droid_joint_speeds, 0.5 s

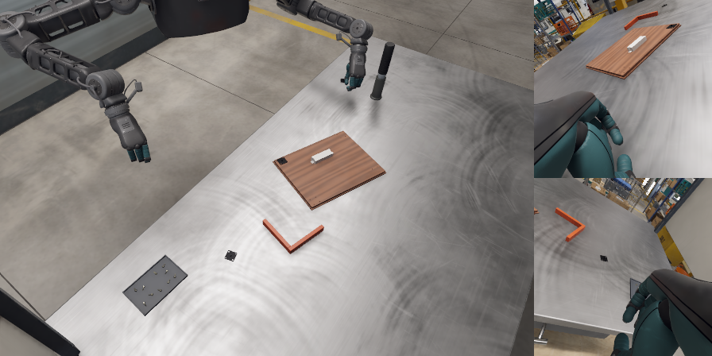R joints 27 84 -38 127 57 -54 39, 470 -330 173, 0 0 -100, 99 17 0, 7, tips 17 31 107, 18 63 108, 6 43 74, -10 41 66. L joints -46 29 47 115 81 -70 -43, 259 500 41, -5 -15 -99, -94 33 0, 6, tips 18 -32 107, 18 -63 108, 7 -43 72, -10 -40 66. Torso joints 330. Base. Camera 1297 -287 962, -60 25 -76, 38 92 0

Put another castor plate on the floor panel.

[0.00, 0.00, 0.00, 0.00, 0.00, 0.00, 0.00, 0.93, 0.000, 0.000, 0.000, 0.000, 0.000, 0.000, 0.000, 0.000, 0.000, 0.000, 0.000, 0.000, -0.10, 0.04, 0.23, -0.46, 0.37, -0.33, -0.68, 0.93, 0.000, 0.000, 0.000, 0.000, 0.000, 0.000, 0.000, 0.000, 0.000, 0.000, 0.000, 0.000, 0.000, 0.000, 0.000, 0.000]
